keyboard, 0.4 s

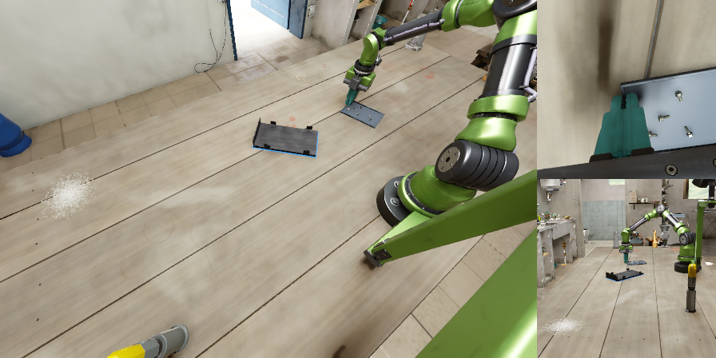R 339 516 695, -1 100 1, 77 1 -63, 3. Camera 531, 0 85 52, 100 0 0

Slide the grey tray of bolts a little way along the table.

> d3 s2 e1
